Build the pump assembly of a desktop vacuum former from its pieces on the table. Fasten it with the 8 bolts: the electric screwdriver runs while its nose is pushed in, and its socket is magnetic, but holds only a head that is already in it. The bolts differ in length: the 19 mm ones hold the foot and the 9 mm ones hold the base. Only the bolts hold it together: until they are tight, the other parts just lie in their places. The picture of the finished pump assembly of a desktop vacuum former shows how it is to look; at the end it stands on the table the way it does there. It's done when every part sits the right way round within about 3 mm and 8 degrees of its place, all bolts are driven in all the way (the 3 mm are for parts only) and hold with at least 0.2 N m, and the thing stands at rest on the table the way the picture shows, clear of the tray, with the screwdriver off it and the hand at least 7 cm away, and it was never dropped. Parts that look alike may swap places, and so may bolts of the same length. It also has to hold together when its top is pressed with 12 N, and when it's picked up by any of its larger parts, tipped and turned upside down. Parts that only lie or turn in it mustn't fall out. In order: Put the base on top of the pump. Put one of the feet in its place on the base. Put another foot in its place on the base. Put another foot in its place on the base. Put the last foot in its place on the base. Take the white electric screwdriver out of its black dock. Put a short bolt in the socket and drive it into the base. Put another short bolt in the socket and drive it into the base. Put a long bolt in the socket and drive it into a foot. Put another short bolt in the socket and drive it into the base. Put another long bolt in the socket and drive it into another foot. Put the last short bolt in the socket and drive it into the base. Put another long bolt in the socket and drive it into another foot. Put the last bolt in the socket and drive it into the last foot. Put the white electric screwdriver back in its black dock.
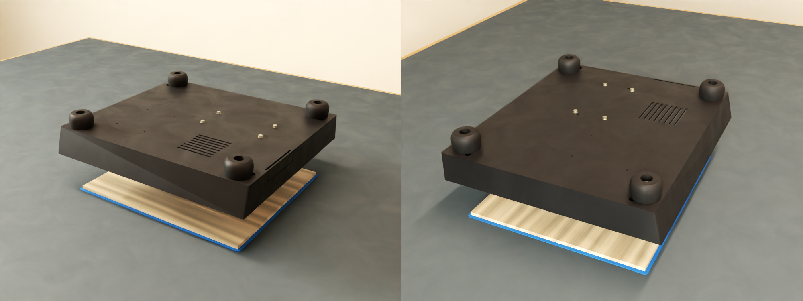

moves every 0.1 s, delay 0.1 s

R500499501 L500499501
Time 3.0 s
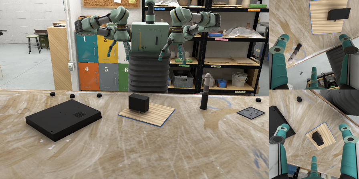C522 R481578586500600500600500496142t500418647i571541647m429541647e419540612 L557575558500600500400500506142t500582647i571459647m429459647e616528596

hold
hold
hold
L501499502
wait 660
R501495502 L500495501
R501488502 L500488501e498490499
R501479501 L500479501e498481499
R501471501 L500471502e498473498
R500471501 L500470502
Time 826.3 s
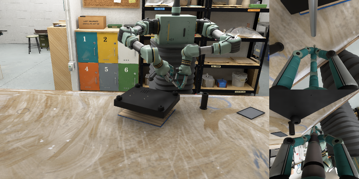C522 R553607569550569553482449584024t500480646i517510646m482510646e487549597 L578633597482597481404487525000t500503645i504498645m495495647e657562608

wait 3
L501498501
hold
hold
Rm536480470
hold
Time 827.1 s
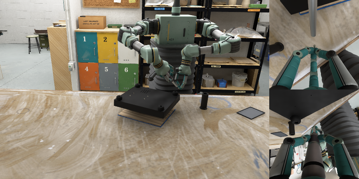C522 R553607569550569553482449584024t500480646i517510646m483510646e487549597 L578633597482597481404487525000t500503645i504498645m495495647e657562608

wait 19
R501498502501501500500
R502501504502502501500
R504504506504504503500
R506507509506506505500
R508510511508508506500
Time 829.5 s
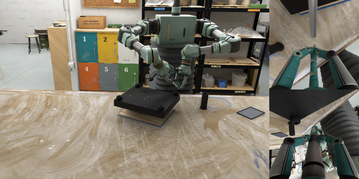C522 R553608569550568553484447583024t500480646i517510646m483510646e487549597 L578633597482597481404487525000t500503645i504498645m495495647e657562608

R508510511507507505500
R508508510
R506504508
hold
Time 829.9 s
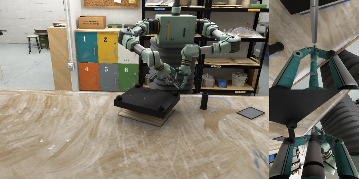C522 R555612572551567555493440580024t500480646i517510646m483510646e488552597 L578633597482597481404487525000t500503645i504498645m495495647e657562608

hold
hold
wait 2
Ri465477468
hold
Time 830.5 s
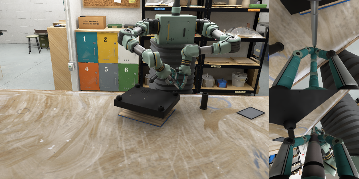C522 R556612573551566555493440579024t500480646i517510646m483510646e487552597 L578633597482597481404487525000t500503645i504498645m495495647e657562608

hold
hold
hold
hold
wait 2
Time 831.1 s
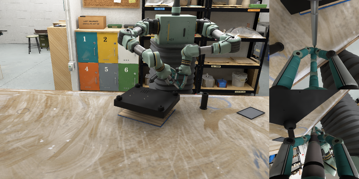C522 R556612573551566555493440579024t500480646i517510646m483510646e487552597 L578633597482597481404487525000t500503645i504498645m495495647e657562608

hold
hold
Ri465478468
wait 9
R501498502
R502499503
R503500503
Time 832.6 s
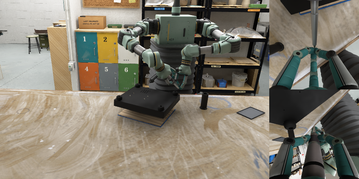C522 R556612573551567555493440579024t500480646i517510646m483510646e487552597 L578633597482597481404487525000t500503645i504498645m495495647e657562608

hold
Rm535479470
R502499502
hold
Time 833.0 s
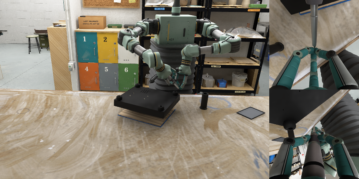C522 R557613574551566555493440579024t500480646i517510646m483510646e487553597 L578633597482597481404487525000t500503645i504498645m495495647e657562608

hold
R502498502
hold
hold
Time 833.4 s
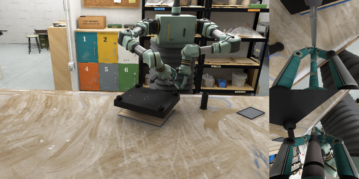C522 R557613574551566555493440579024t500480646i517510646m482509646e488553597 L578633597482597481404487525000t500503645i504498645m495495647e657562608

R501497503
hold
R500498503
hold
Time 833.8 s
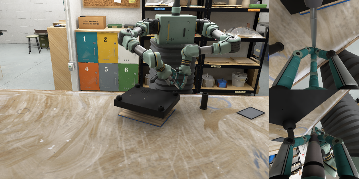C522 R557613574551566555493440579024t500480646i517510646m482509646e487553597 L578633597482597481404487525000t500503645i504498645m495495647e657562608

R500499502
R500500501
hold
R501499501
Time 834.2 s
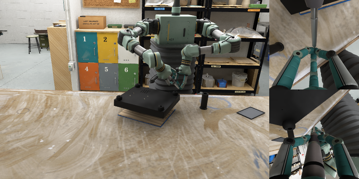C522 R557613574551567555493440579024t500480646i517510646m482509646e487553598 L578633597482597481404487525000t500503645i504498645m495495647e657562608

R502498502
Rm536480471
hold
R502498503
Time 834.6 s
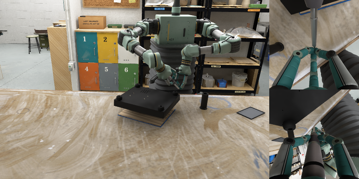C522 R557614574551566555493440579024t500480646i517510646m482509646e487553598 L578633597482597481404487525000t500503645i504498645m495495647e657562608

hold
R501498503
hold
hold
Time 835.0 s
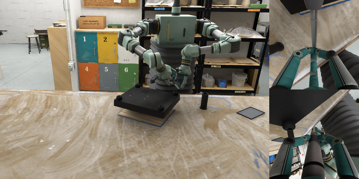C522 R557614574551567555493440579024t500480646i517510646m483510646e487553598 L578633597482597481404487525000t500503645i504498645m495495647e657562608

R501499502
hold
R502499502
hold
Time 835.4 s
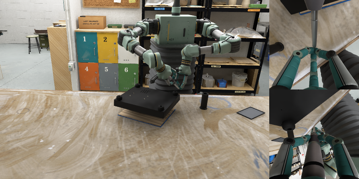C522 R557614574551566555493440579024t500480646i517510646m483510646e487553598 L578633597482597481404487525000t500503645i504498645m495495647e657562608

hold
hold
hold
hold
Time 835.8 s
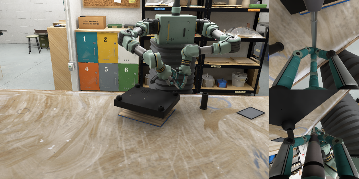C522 R558614574551566555493440579024t500480646i517510646m483510646e487553598 L578633597482597481404487525000t500503645i504498645m495495647e657562608

R500497501
R499495500
R497493498
R495491496
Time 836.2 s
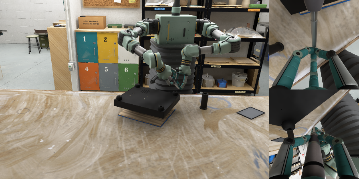C522 R557614574551566555493440579024t500480646i517510646m483510646e487553598 L578633597482597481404487525000t500503645i504498645m495495647e657562608

R492488492
R491486490
R491485490
R493488493
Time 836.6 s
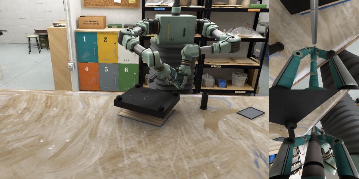C522 R555612572551566555493440579024t500480646i517510646m483510646e488552597 L578633597482597481404487525000t500503645i504498645m495495647e657562608

R496492496
hold
hold
hold
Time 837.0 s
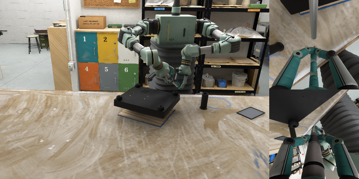C522 R553609570551566555493440579024t500480646i517510646m483510646e488550597 L578633597482597481404487525000t500503645i504498645m495495647e657562608

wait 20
Rt501532480
Rt501532480
Rt501532480
Rt501532480
Rt501532480
Rt501532480
Rt501532480
Rt501532480i465477468
Rt501532480
Rt501532480
Rt501532480
Rt501532480
Rt501532480
Rt501532480
Rt501532480
Rt501532480
Rt501532480
Rt501532480
Rt501532480
Rt501532480
Rt501532480
Rt501532480
Rt501532480
Rt501532480
Rt501532480
Rt501532480
Rt501532480
Rt501532480
Rt501532480
Rt501532480
Rt501532480
Rt501532480
Rt501532480
Rt501532480
Rt501532480
Rt501532480
Rt501532480
Rt501532480
Rt501532480
Rt501532480
Rt501532480
Rt501532480
Rt501532480
Rt501532480
Rt501532480
Rt501532480
Rt501532480
Rt501532480
Rt501532480
Rt501532480
Rt501532480m535480472
Rt501532480
Rt501532480
Rt501532480
Rt501532480
Rt501532480
Rt501532480
Rt501532480
Rt501532480
Rt501532480
Rt501532480
Rt501532480
Rt501532480
Rt501532480
Rt501532480
Rt501532480
Rt501532480
Rt501532480
Rt501532479
Rt501532479
Rt501532479
Rt501532479i465477467
Rt501532479
Rt501532479
Rt501532479
Rt501532479
Rt501532479
Rt501532479
Rt501532479
Rt501532479
Rt501532479
Rt501532479
Rt501532479
Rt501532479
Rt501532479
Rt501532479
Rt501532479
Rt501532479
Rt501532479
Rt501532479
Rt501532479
Rt501532479
Rt501532479
Rt501532479
Rt501532479
Rt501532479
Rt501532479
Rt501532479
Rt501532479
Rt501532479i464477467
Rt501532479
Rt501532479
Rt501532479
Rt501532479
Rt501532480
Rt501532480m535480473
Rt501532480
Rt501532480
Rt501532479
Rt501532479
Rt501532479
Rt501532479
Rt501532479
Rt501532480
Rt501532480
Rt501532480
Rt501532480
Rt501532480
R502499505500501501500t501532480
R503501508500502501500t501532480
R506505514500504502500t501532480
R508507517500505502500t501532480e491503505
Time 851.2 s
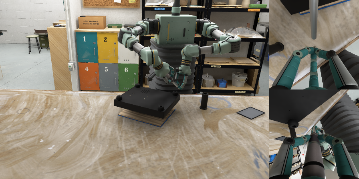C522 R553609570551567554494440579024t500480646i517510646m482509646e488550597 L578633597482597481404487525000t500503645i504498645m495495647e657562608

R509508517500505502500t501532480
R507506513t501532480
R505504508t501532480
Rt501532480
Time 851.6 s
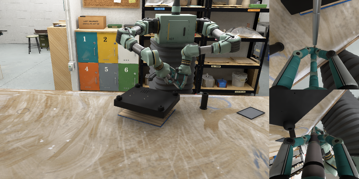C522 R556612575552568552499439579024t500480646i517510646m482509646e484551599 L578632597482597481404487525000t500503645i504498645m495495647e657562608

R502499502t501532480 L501498501
Rt501532480
Rt501532480
Rt501532480
Rt501532480
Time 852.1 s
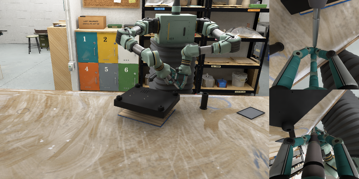C522 R556613575552568552500439579024t500480646i517510646m482509646e484552599 L578633597482597481404487525000t500503645i504498645m495495647e657562608

Rt501532480
Rt501532480
Rt501532480
Rt501532480
Rt501532480
Rt501532480
Rt501532480
Rt501532480
Rt501532479
Rt501532479
Rt501532480
Rt501532480
Rt501532480
Rt501532479
Rt501532479m535481473
Rt501532480
Rt501532480
Rt501532480
Rt501532479
Rt501532479
Rt501532479
R501498502t501532479
R502498503t501532479
R503499504t501532479
Rt501532479
R502499503t501532479
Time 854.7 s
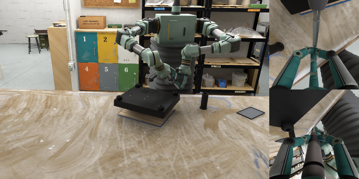C522 R556613576552568552500439579024t500480646i517510646m483510646e484552599 L578632597482597481404487525000t500503645i504498645m495495647e657562608

R501499502t501532479
Rt501532479
R501498501t501532479
R502498501t501532479
Rt501532479m534480473
R502497503t501532479i464477466
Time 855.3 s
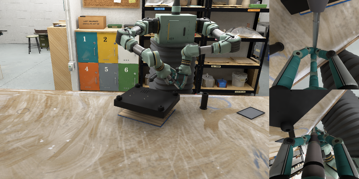C522 R557613576552568552500439579024t500480646i517510646m483510646e484552599 L578632597482597481404487525000t500503645i504498645m495495647e657562608

Rt501532479
Rt501532479
R500498503t501532480
Rt501532479m534481473
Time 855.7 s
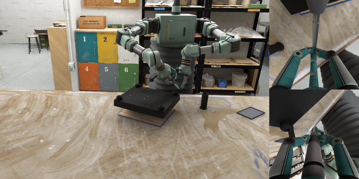C522 R557613576552568552500439579024t500480646i517510646m482509646e484552599 L578632597482597481404487525000t500503645i504498645m495495647e657562608

R500499502t501532479
R500499501t501532479
Rt501532479
R501499501t501532479
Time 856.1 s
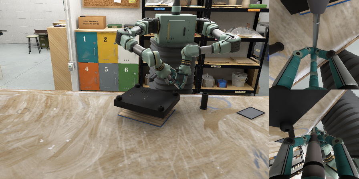C522 R557613576552568552500439580024t500480646i517510646m482509646e484552599 L578632597482597481404487525000t500503645i504498645m495495647e657562608

Rt501532479
R502498502t501532479
Rt501532479
Rt501532479
R501497503t501532479
Rt501532479
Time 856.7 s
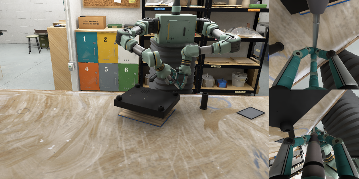C522 R557613576552568552500439579024t500480646i517510646m482509646e484552599 L578633597482597481404487525000t500503645i504498645m495495647e657562608

Rt501532479
R501498502t501532479
R501499502t501532479
Rt501532479
Rt501532479
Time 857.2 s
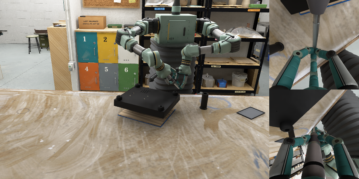C522 R557613576552568552500439580024t500480646i517510646m482509646e484552599 L578633597482597481404487525000t500503645i504498645m495495647e657562608

Rt501532479
Rt501532479
Rt501532479
Rt501532479
Rt501532479
R500497501t501532479i465476466
R498495499t501532479
R496492497t501532479
R493489494t501532479
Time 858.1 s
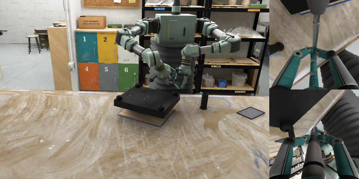C522 R557613576552568552500439579024t500480646i517510646m482509646e484552599 L578632597482597481404487526000t500503645i504498645m495495647e657562608

R491486492t501532479
R491485491t501532479
R492486492t501532479
R495490496t501532479 L500500502
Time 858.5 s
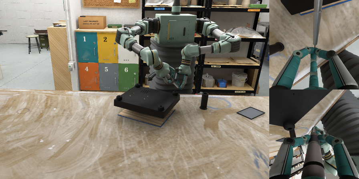C522 R555611574552568552500439579024t500480646i517510646m482509646e484550599 L578632597482597481404487525000t500503645i504499645m495495647e657562608

Rt501532479
Rt501532479
Rt501532479 L501499501
Rt501532479
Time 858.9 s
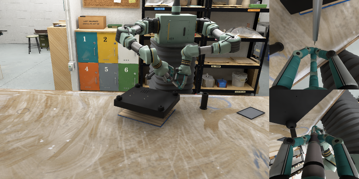C522 R553608572552568552500439579024t500480646i517510646m483509646e484549599 L578633597482597481404487525000t500503645i504499645m495495647e657562608

Rt501532479
Rt501532480
Rt501532480
Rt501532480
Rt501532479
Rt501532479
Rt501532480
Rt501532480
Rt501532480
Rt501532480
Rt501532480i464476466
Rt501532480
Rt501532480
Rt501532480
Rt501532480
Rt501532480
Rt501532480m534482474
Rt501532480
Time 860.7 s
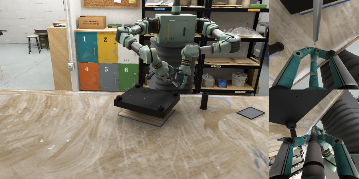C522 R553608572552568552500439579024t500480646i517510646m483509646e484549599 L578633597482597481404487525000t500503645i504499645m495495647e657562608

Rt501532480
Rt501532479
Rt501532479
Rt501532479
Rt501532479
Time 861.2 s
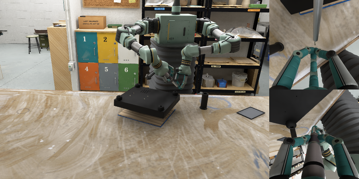C522 R553608572552568552500439579024t500480646i517510646m483510646e484549599 L578633597482597481404487525000t500503645i504499645m495495647e657562608

Rt501532479
Rt501532479
Rt501532479
Rt501532479
Rt501532479
Rt501532479
Rt501532479
Rt501532479i464477466
Rt501532479
Rt501532479 L501498502
Rt501532479m534481474 L503499504
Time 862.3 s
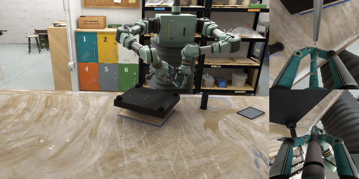C522 R553608572552568552500439579024t500480646i517510646m483510646e484549599 L578633597482597481404487525000t500503645i504499645m495495647e657562608

Rt501532479 L505499506
Rt501532479 L507499507
Rt501532479 L507498507
Rt501532479i464476466
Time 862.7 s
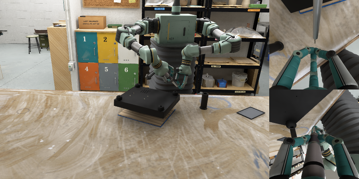C522 R553608572552568552500439579024t500480646i517510646m483510646e484549599 L579633598482597481404487525000t500503645i504499645m495495647e658562609

Rt501532479
Rt501532480 L501499502
Rt501532480
Rt501532480
Rt501532479
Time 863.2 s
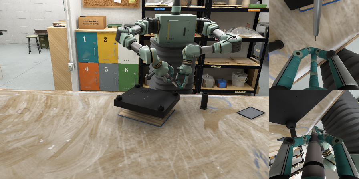C522 R553608572552568552500439579024t500480646i517510646m483510646e484549599 L580633599482597481404487525000t500503645i504499645m495495647e659562609

Rt501532479
Rt501532479
Rt501532480
Rt501532480
Rt501532480 B500500501
Rt501532479 B500500509
Rt501532479 B500500522
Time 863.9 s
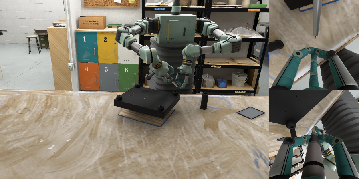C522 R553608572552568552500439579024t500480646i517510646m483510646e484549599 L580633599482597481404487525000t500503645i504499645m495495647e659562609

Rt501532479 B500500537
Rt501532480 B500500550
Rt501532480 B500500560
Rt501532480 B500500568
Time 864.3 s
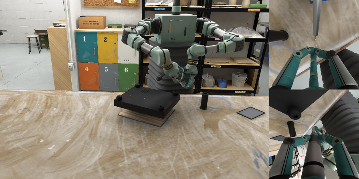C522 R565608570547568557492439579024t500480646i517510646m483510646e494549590 L589633600484597480402487516000t500503645i504499645m495495647e667562618

Rt501532479 B500501573
Rt501532479 B500501575
Rt501532479 B500500573
Rt501532480 B500500567
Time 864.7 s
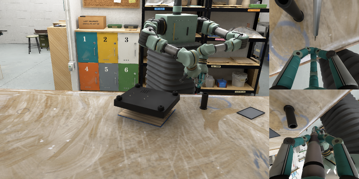C522 R592608571534568565476439576024t500480646i517510646m483510646e518549575 L610633605488597477401487495000t500503645i504499645m495495647e682562638

Rt501532480 B500500559
Rt501532480 B499500548
Rt501532479 B499500535
Rt501532479 B500500519
